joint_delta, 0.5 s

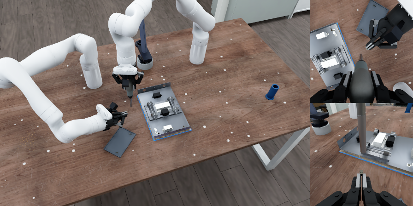R joints -48 72 -54 97 3 66 116, 399 -238 86, -41 77 -49, 90 44 -6, 2. L joints 72 46 36 50 -25 90 -25, 379 -189 265, 1 -1 -100, -34 -94 0, 34. Camera 1131 -337 1096, -58 21 -78, 32 95 1

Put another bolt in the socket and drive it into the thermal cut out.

R490532487500501508535498 L496520493458493515481466
